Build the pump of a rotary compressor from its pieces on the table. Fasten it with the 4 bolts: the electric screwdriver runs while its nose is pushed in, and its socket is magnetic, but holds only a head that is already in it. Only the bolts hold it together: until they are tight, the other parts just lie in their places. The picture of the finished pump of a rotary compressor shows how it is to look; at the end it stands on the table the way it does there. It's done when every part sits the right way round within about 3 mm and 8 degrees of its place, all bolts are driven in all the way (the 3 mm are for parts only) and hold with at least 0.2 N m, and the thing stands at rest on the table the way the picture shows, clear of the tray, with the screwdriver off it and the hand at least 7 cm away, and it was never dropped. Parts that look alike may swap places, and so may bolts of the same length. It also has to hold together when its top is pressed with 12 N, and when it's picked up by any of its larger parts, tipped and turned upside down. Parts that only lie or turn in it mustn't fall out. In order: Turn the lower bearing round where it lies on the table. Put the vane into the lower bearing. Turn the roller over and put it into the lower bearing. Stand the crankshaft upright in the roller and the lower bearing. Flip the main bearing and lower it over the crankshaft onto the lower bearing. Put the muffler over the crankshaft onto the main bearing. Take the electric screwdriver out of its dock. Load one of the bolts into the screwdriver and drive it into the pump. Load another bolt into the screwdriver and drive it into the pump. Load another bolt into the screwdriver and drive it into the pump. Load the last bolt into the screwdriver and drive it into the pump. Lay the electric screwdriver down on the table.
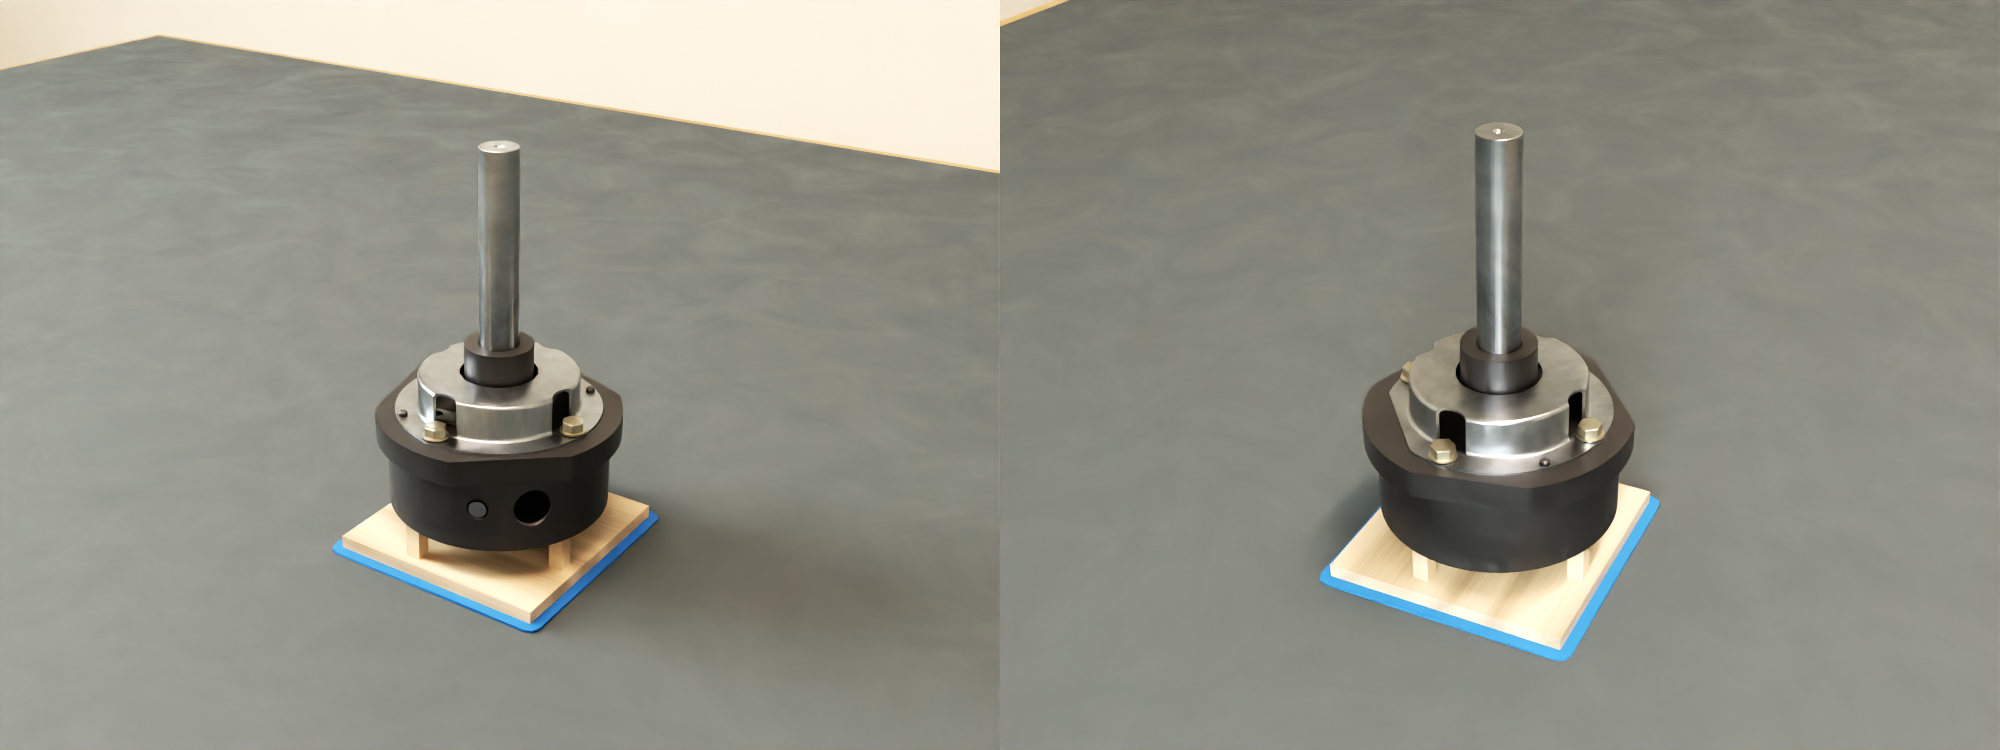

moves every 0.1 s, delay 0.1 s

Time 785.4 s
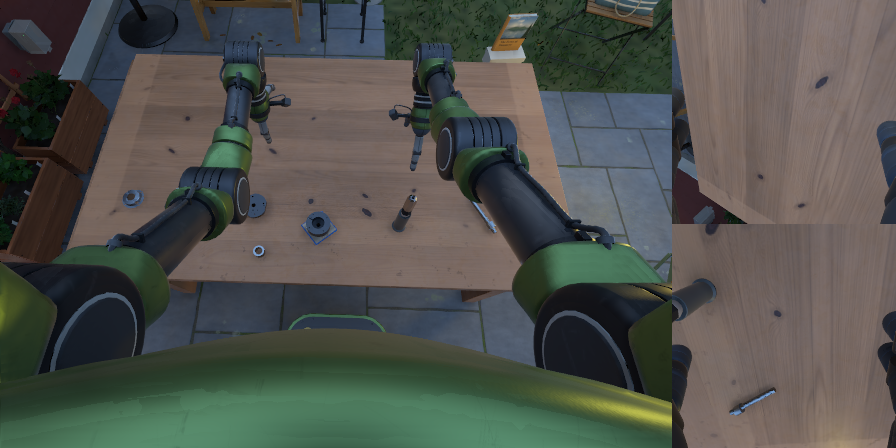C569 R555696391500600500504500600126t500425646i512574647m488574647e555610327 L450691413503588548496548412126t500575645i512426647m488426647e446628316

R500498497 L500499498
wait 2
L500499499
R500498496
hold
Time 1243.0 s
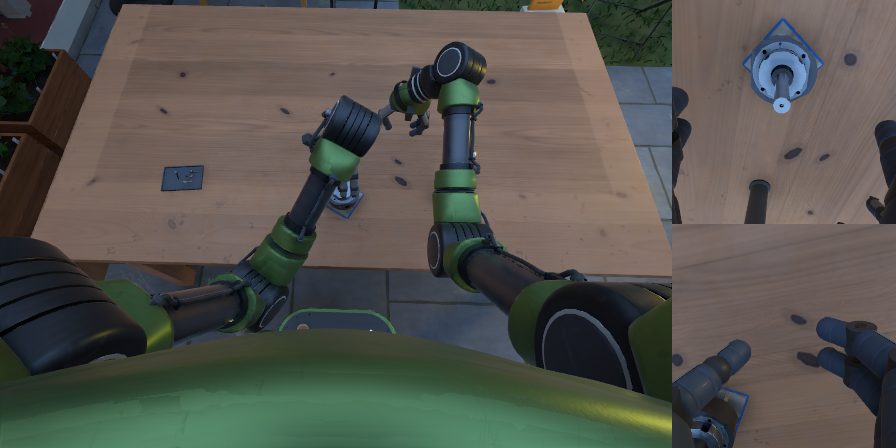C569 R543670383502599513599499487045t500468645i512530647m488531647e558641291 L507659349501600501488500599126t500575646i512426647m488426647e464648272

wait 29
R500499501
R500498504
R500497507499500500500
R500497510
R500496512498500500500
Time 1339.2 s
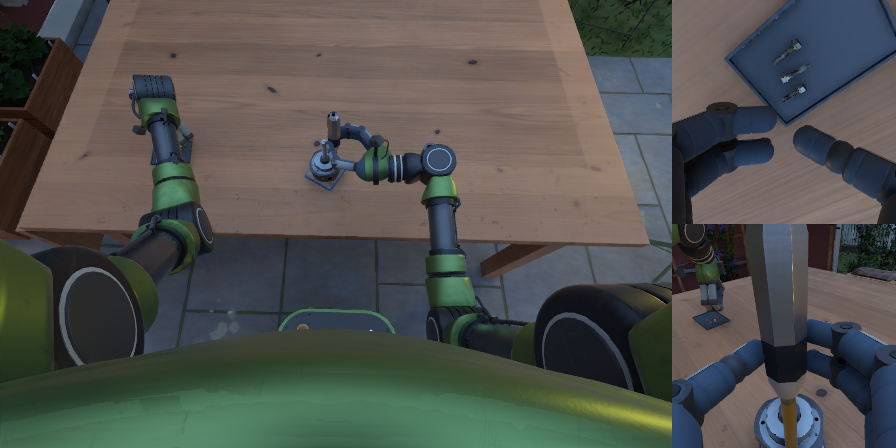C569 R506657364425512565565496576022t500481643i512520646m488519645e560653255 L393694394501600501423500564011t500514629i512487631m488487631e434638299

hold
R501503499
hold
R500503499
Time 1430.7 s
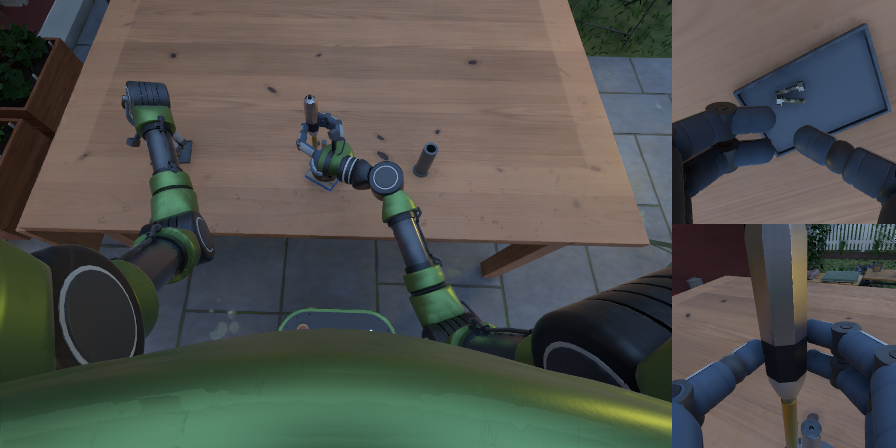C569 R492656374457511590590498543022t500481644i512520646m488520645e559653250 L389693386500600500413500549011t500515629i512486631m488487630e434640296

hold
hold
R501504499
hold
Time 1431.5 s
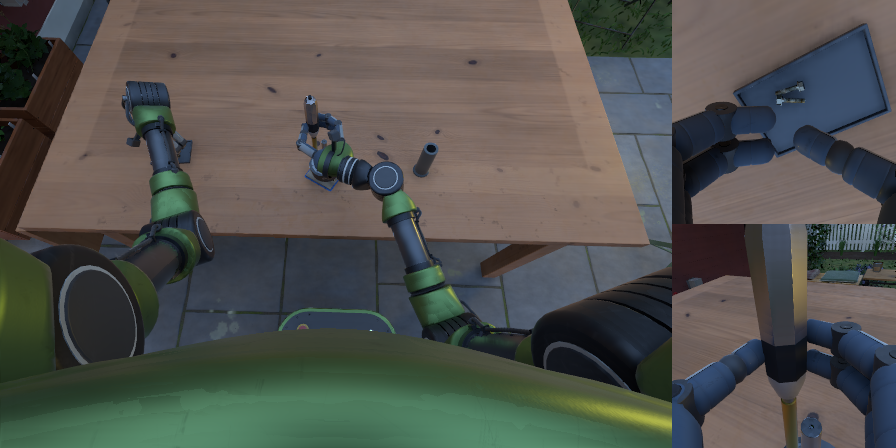C569 R492657374457511590590498543022t500481644i512520646m488520645e559653250 L389693386500600500413500549011t500515629i512486631m488487630e434640296

R501504499
hold
hold
hold
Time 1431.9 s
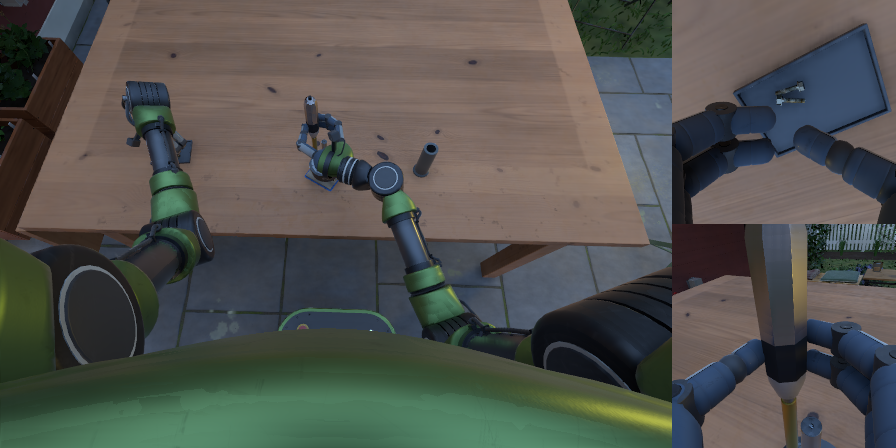C569 R492657374457511590590498543022t500481644i512520646m488520645e559653250 L389693386500600500413500549011t500515629i512486631m488487630e434640296

R501504499
hold
hold
hold
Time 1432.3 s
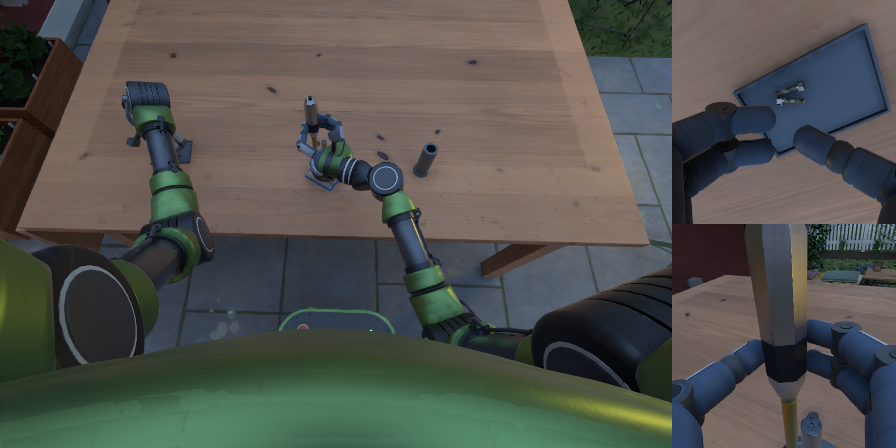C569 R492658374457511590590498543022t500481644i512520646m488520645e559653250 L389693386500600500413500549011t500515629i512486631m488487630e434640296

hold
R501504499
hold
hold
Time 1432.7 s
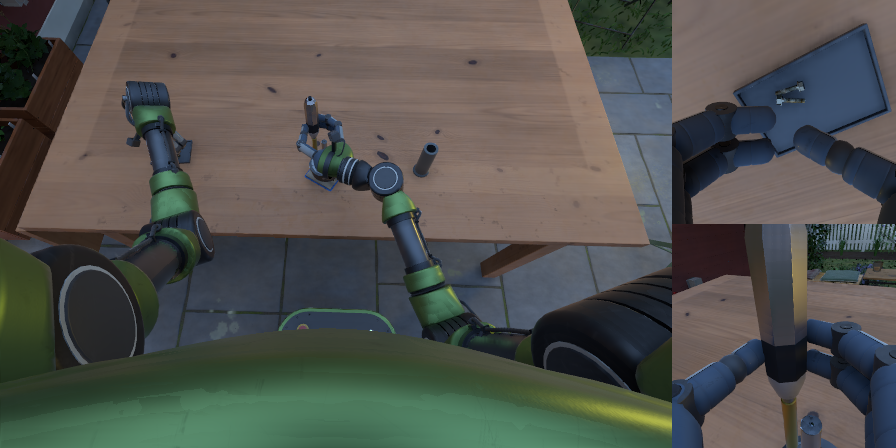C569 R492658374457511590590498543022t500481644i512520646m488520645e559653250 L389693386500600500413500549011t500515629i512486631m488487630e434640296

hold
hold
R501504499
hold
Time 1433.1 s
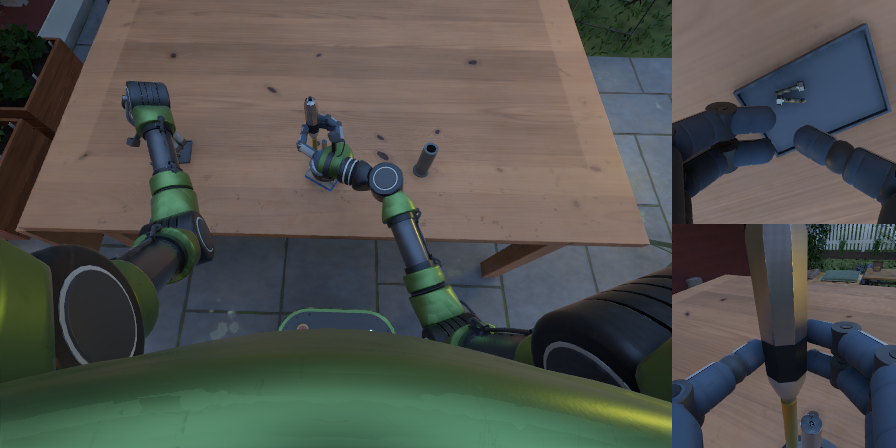C569 R492658374457511590590498543022t500481644i512520646m488520645e559653250 L389693386500600500413500549011t500515629i512486631m488487630e434640296

R501504499t500522491i500478491m500478491
Rt500519493i500475489m500475489
Rt500520492i500477490m500477490
Rt500522491m500479491
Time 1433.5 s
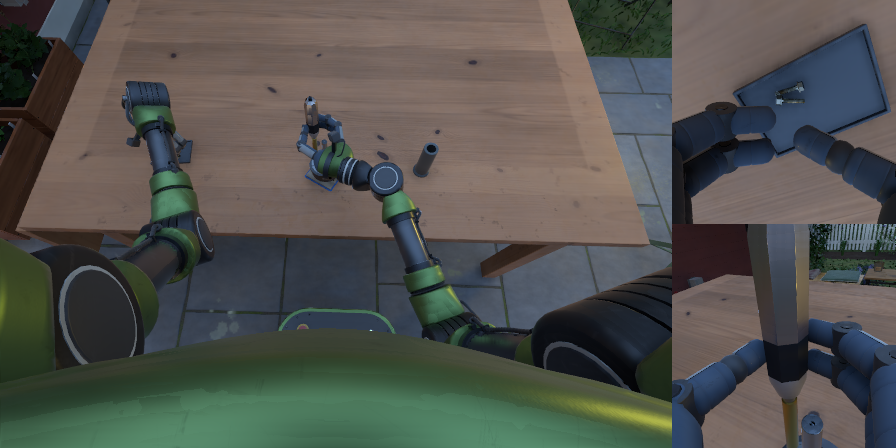C569 R492658374457511590590497543022t500481643i512520646m488520646e560653251 L389693386500600500413500549011t500515629i512486631m488487630e434640296

Rt500523490i500479492
R501504499
hold
hold
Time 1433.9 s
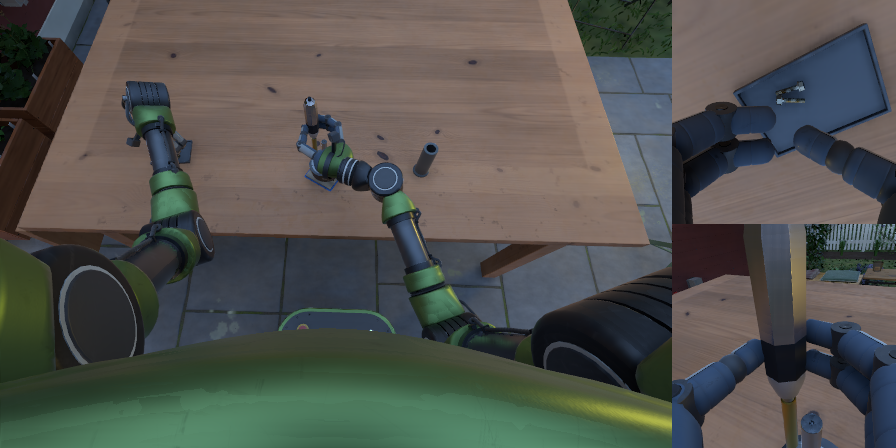C569 R492658374457511590590497543022t500480644i512520646m488519645e559653250 L389693386500600500413500549011t500515629i512486631m488487630e434640296

hold
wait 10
Rm500480492
hold
hold
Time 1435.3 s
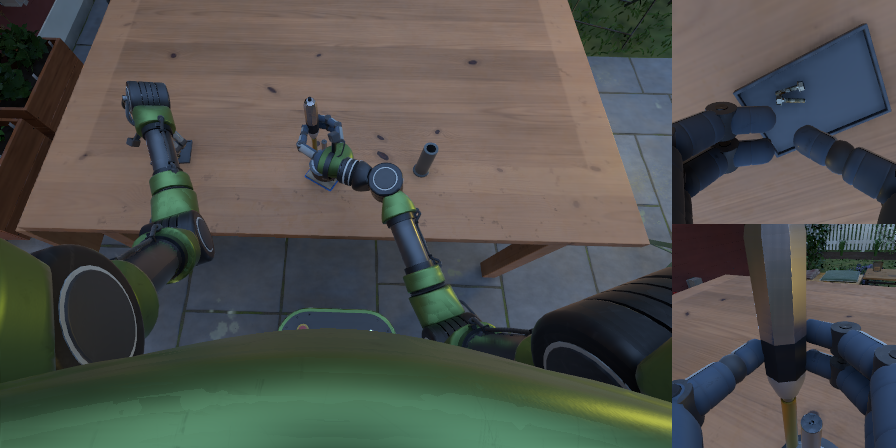C569 R492658374457511590590498543022t500480644i512520646m488519645e559653250 L389693386500600500413500549011t500515629i512486631m488487630e434640296

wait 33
Rt500524489
hold
hold
hold
hold
hold
hold
hold
hold
hold
hold
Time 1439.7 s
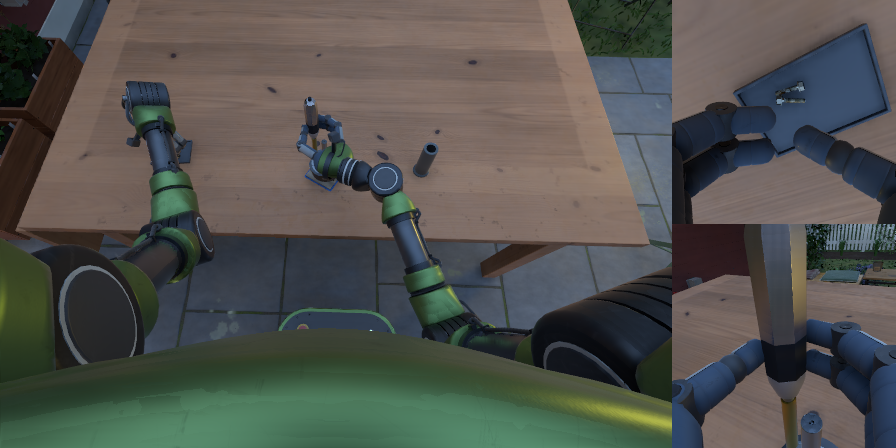C569 R492658374457511590590498543022t500480644i512520646m488519645e559653250 L389693386500600500413500549011t500515629i512486631m488487630e434640296

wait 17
Rm500481492
hold
hold
hold
hold
R501503499 L501501499500502500500
R501501499 L501503498500504500500
R501497499 L501507497500509500500
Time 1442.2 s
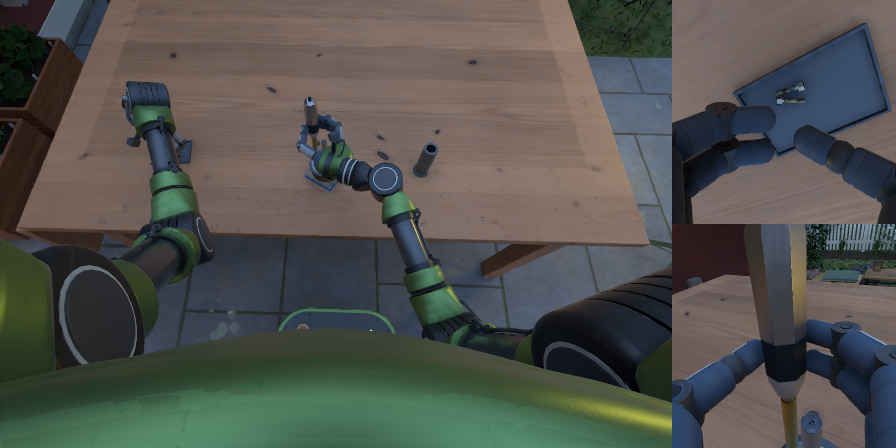C569 R492658374457511590590498543022t500480644i512520646m488519645e559653250 L389694386500600500414500550011t500515629i512486631m488487630e434640296

R501491499 L500510497500514500500
R501484499 L500514496500516500500
R501478499 L500517496501515500500
R500474499 L500518496501511500500
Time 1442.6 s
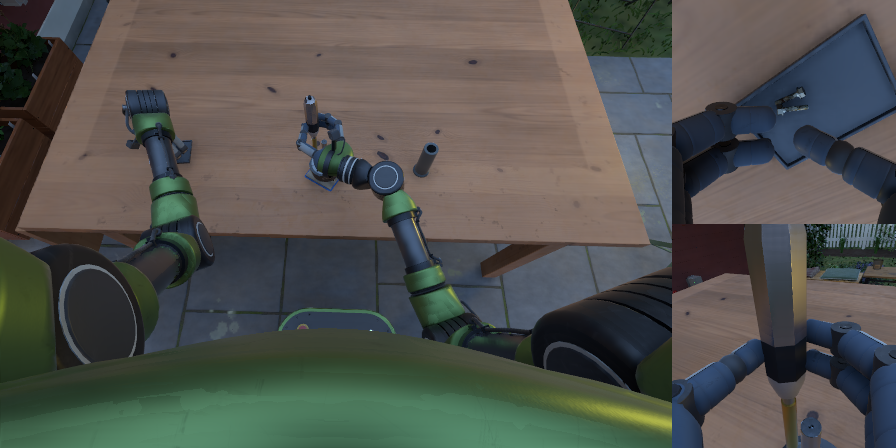C569 R484655373457512590590498543022t500480644i512520646m488519645e551653249 L381697385500600500422500563011t500515629i512486631m488487630e426641293

R501481498 L501516497501507500500
R501487498 L501513499
L501509499
L500505499
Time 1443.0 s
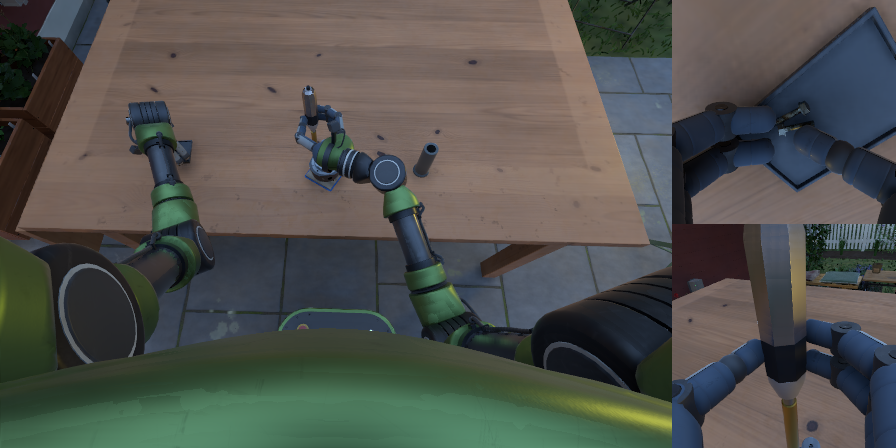C569 R492649374457512590590497543022t500480644i512520646m488520645e559653251 L389703385500600500428500569010t500514629i512486631m488487630e434642292

hold
Lt500501501
hold
Lt500501502
hold
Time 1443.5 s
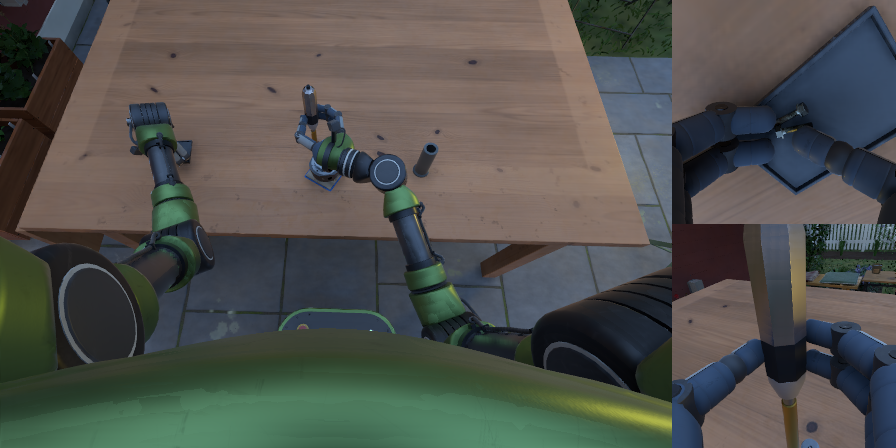C569 R492649374457512590590498543022t500480644i512520646m488520645e559653251 L388704385500600501428499569010t500513629i512486631m488487630e434642292

Lt500502502
Lt500502502
hold
Lt500503503
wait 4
R500499500
hold
hold
hold
Rm500481493 Lt500503502
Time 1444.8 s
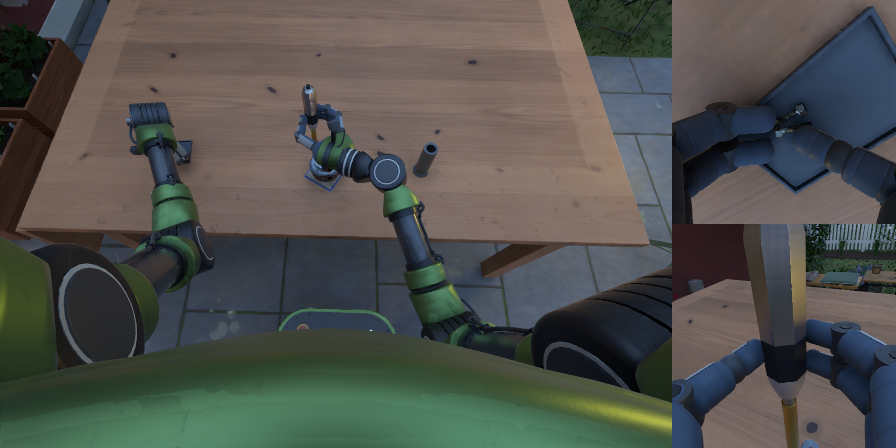C569 R492649374458512590590498543022t500480644i512520646m488520645e559653251 L388703385500600501428499569010t500514629i512486631m488487630e434642292

hold
hold
hold
hold
hold
hold
hold
Lt500502502
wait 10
Lt500501502
hold
hold
hold
hold
hold
hold
hold
hold
L502502498
Lt500499501i500502500m500501500
Lt500498499i500501499
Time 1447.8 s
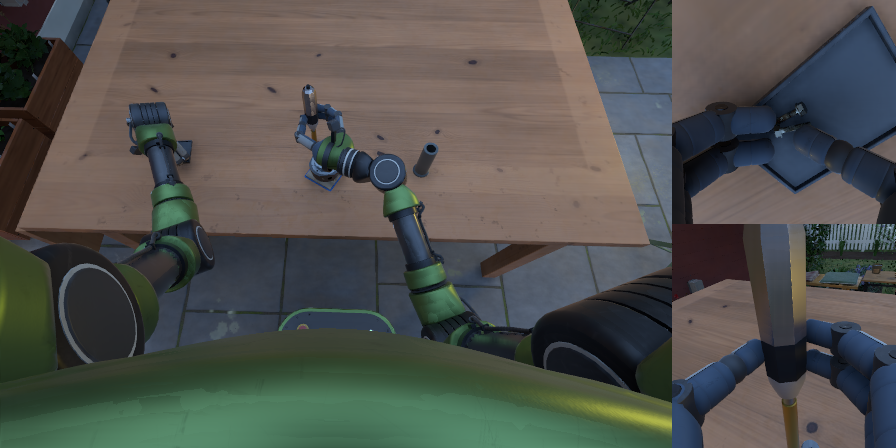C569 R492649374457512590590498543022t500480644i512520646m488520645e559653251 L388703385500600501428499569010t500514630i512487631m488487630e434642292

L501503498t500495497i500503498m500503499
Lt500494496i500504498m500504498
Lt500495497i500504498m500504498
Lt500497499i500504499m500503499
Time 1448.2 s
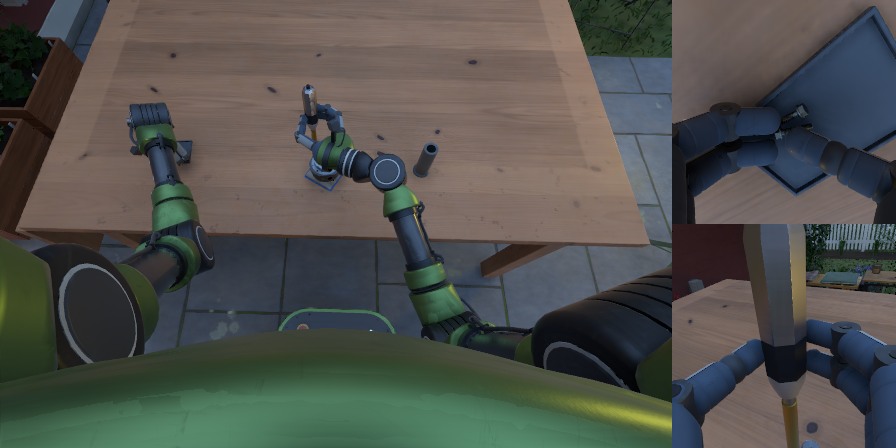C569 R492649374458512590590498543022t500480644i512520646m488520645e559653251 L388704385500600501428500569000t500508626i512490629m488491629e434642292

Lt500498500m500503499
L501500499i500502500
L501501499t500499501m500502500
Li500501500
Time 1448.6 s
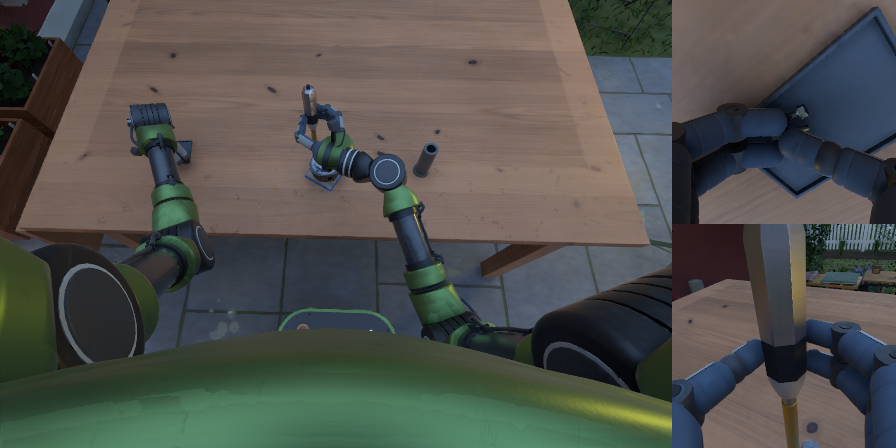C569 R492649374458512590590498543022t500480644i512520646m488520645e559653251 L389704385500600500428500569000t500505625i512493628m488493628e434642292

L501502499t500499501i500502500m500502500
Lt500499501
Li500502500
Lt500499501i500502500m500502500
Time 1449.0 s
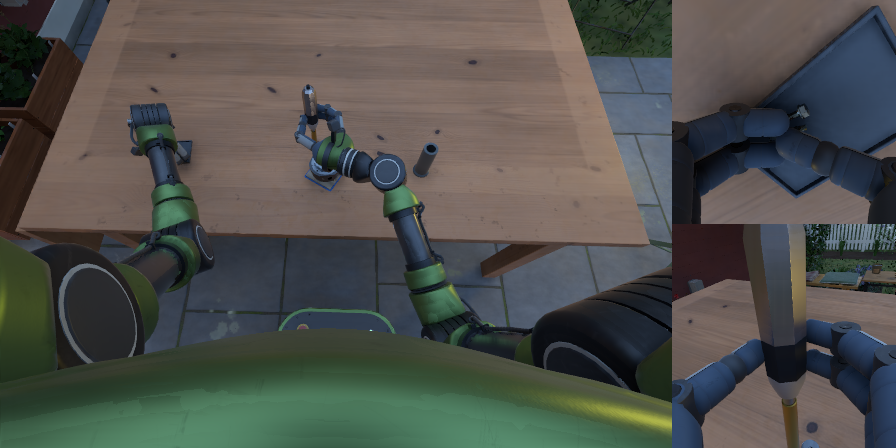C569 R492649374458512590590498543022t500480644i512520646m488520645e559653251 L388704385500600501428500569000t500504625i512494628m488494628e434642292

hold
Lt500499501
Li500502500m500502499
hold
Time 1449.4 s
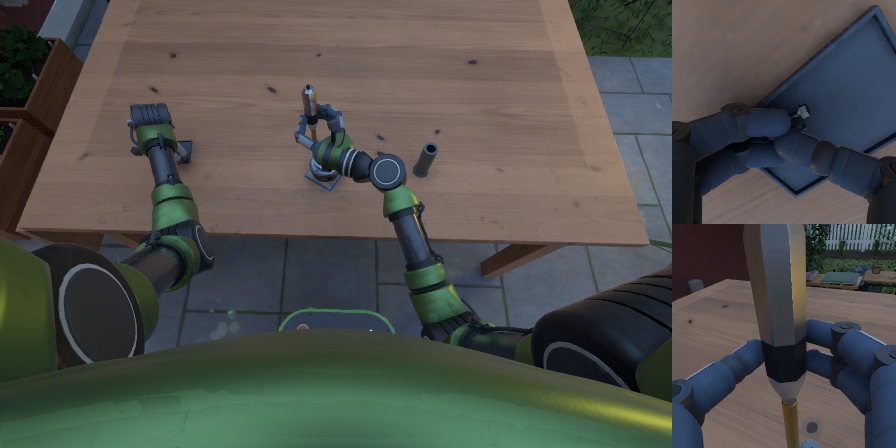C569 R492649374458512590590498543022t500480644i512520646m488520645e559653251 L388704385500600501428500569000t500503625i512495628m488495629e434642292

L501501498t500501502i500500501m500501500
L500499499t500507504i500495502m500495502
L500494499t500511504i500492502m500492502
L500488499t500510505
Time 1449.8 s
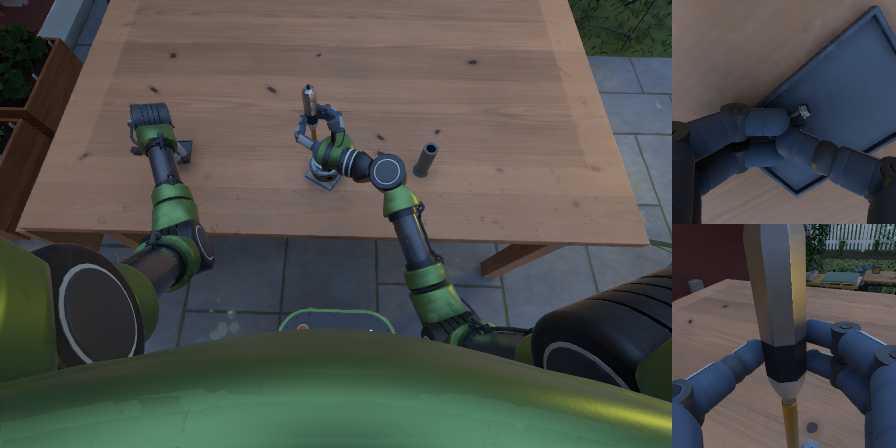C569 R492649374458512590590498543022t500480644i512520646m488520645e559653251 L388704385500600500428500569000t500508627i512492630m488491630e434642292

L500478499t500510503i500495501
L500471499t500504501
L501472499t500501500m500499500
L501478498
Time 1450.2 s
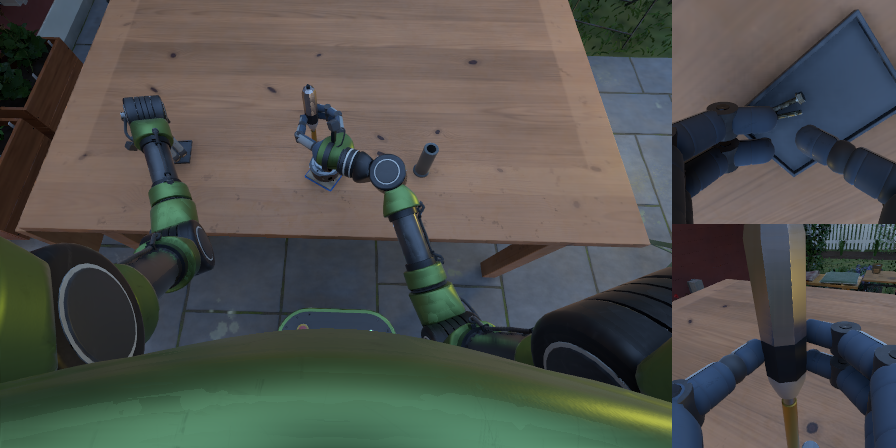C569 R484649373458512590590498543022t500480644i512520646m488520645e551653250 L380697384500600501428500569012t500516630i512487631m488487631e426642291

L501487499
L501493499
hold
hold
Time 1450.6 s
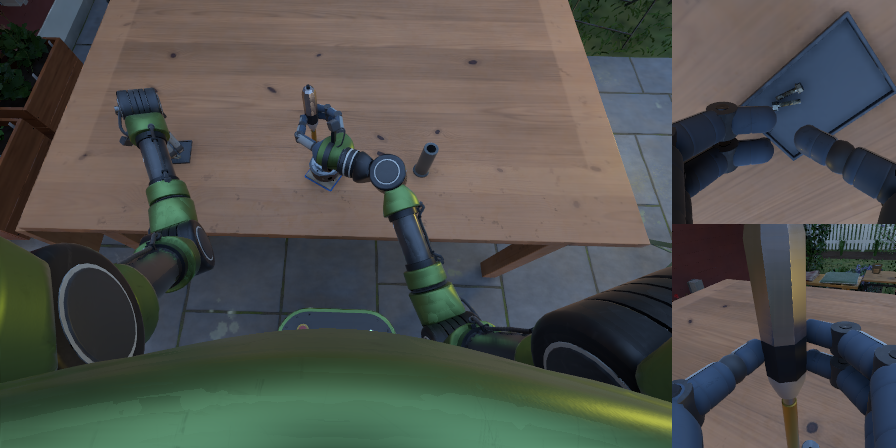C569 R492649374458512590590498543022t500480644i512520646m488520645e559653251 L388693385500600500428500569011t500515630i512487631m488487631e434642291

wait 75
Ri500480492
hold
hold
hold
hold
L500499499500498500500
L500500499500495500500
L500500498499490499500
L501500498499484499500
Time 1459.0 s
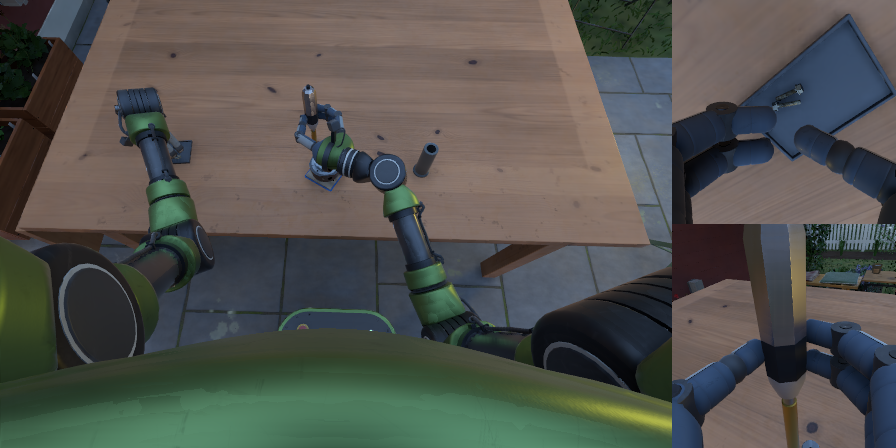C569 R492649374458512590590498543022t500480644i512520646m488520645e559653251 L388694385501600500425500567011t500515630i512487631m488487631e434642292

L501500498499478499500
L501500498499472499500
L500500498499467499500
L499499498499464500500
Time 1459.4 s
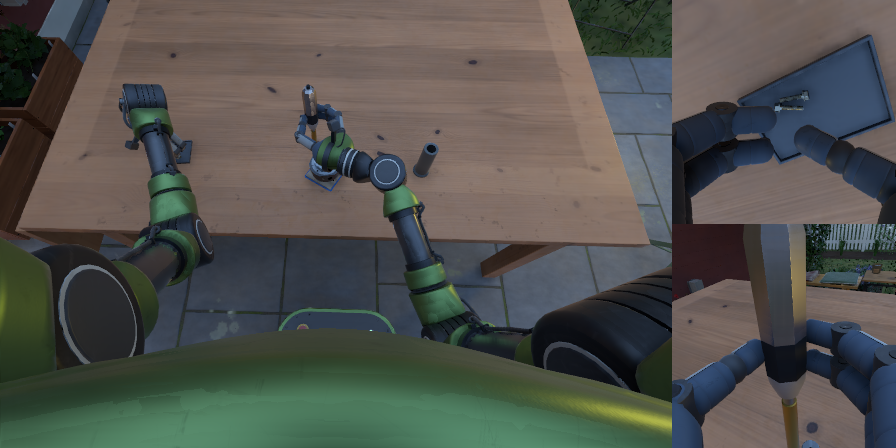C569 R492649374458512590590498543022t500480644i512520646m488520645e559653251 L388694384503600499408503540011t500515630i512487631m488487631e434640296

L499498498500462500500
L500499497500462501500
L501498497500461501500
L501498497499462501500
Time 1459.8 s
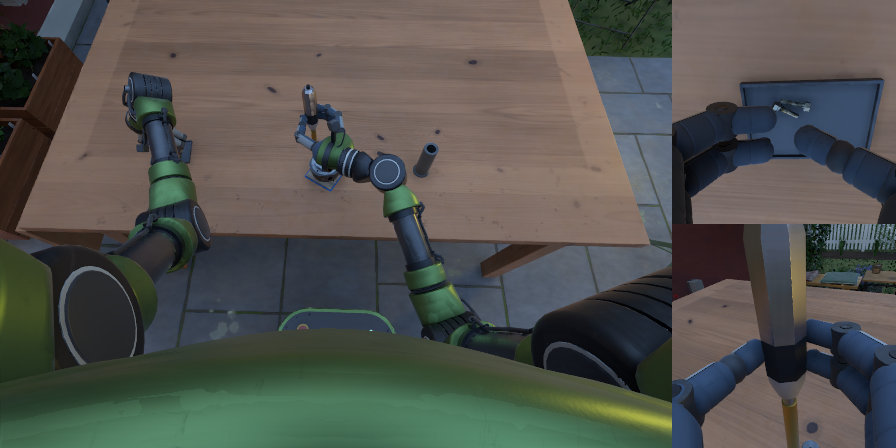C569 R492649374458512590590498543022t500480644i512520646m488520645e559653250 L388694383503600500400503497011t500515630i512487631m488487631e433636301

L501498496499463501500
L501498496499465501500
L501498496499469502500
L501497496499474502500
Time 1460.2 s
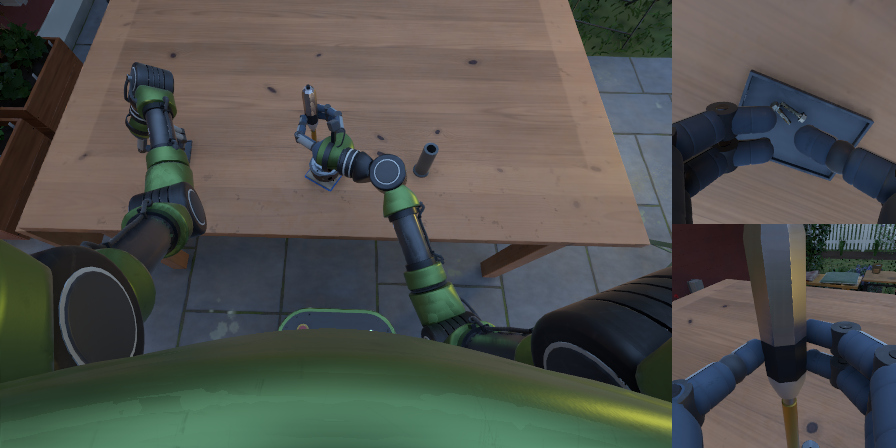C569 R492649374458512590590498543022t500480644i512520646m488520645e559653250 L388694382502600500410502457011t500515630i512487631m488487631e431631307

L501497497500481501500
L501498497500487500500
L501498498500493500500
hold
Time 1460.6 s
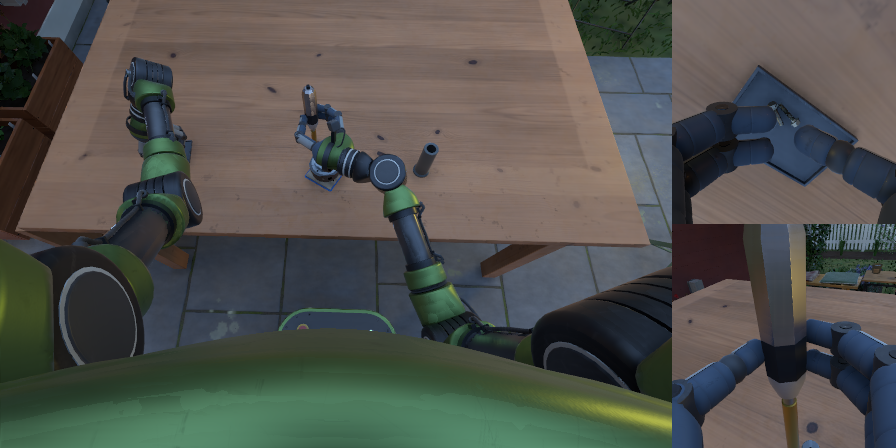C569 R492649374458512590590498543022t500480644i512520646m488520645e559653250 L388694381501600500419501441011t500515630i512487631m488487631e430629310

hold
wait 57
Rt500524488
hold
hold
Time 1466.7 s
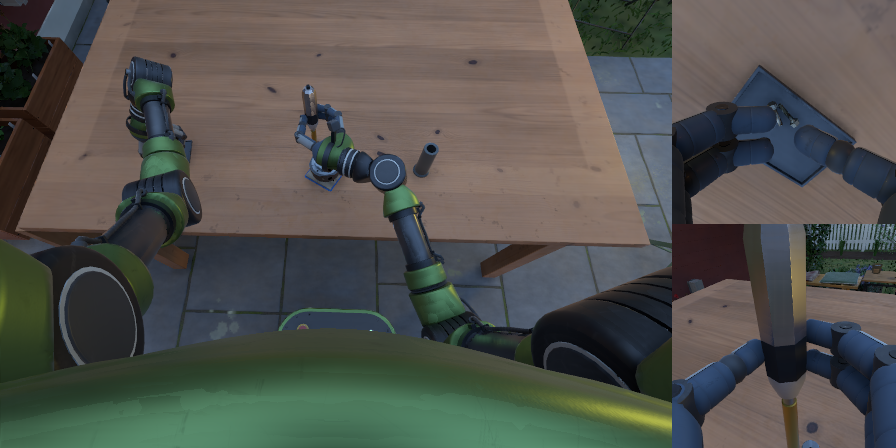C569 R492649374458512590590498543022t500481644i512520646m488520645e559653250 L388694381501600500420501440011t500515630i512487631m488487631e430629310

Rt500524489
hold
hold
hold
hold
hold
Rt500523489
Rm500480492
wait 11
L501502499
L501507499
